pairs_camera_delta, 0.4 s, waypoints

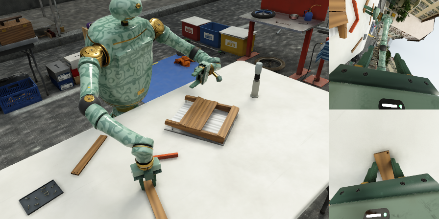R -66 308 1110, 6 82 57, 94 -25 25, 38. L 142 -145 1357, -60 49 -64, 9 -75 -65, 60. Base. Camera 893, -6 -82 -57

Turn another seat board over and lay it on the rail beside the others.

R: position x=+3 y=-31 z=-5 rotation rx=+2.7 ry=+0.1 rz=-2.6 grip=-9 | L: position x=-1 y=+1 z=+0 rotation rx=+0.0 ry=-0.1 rz=-0.1
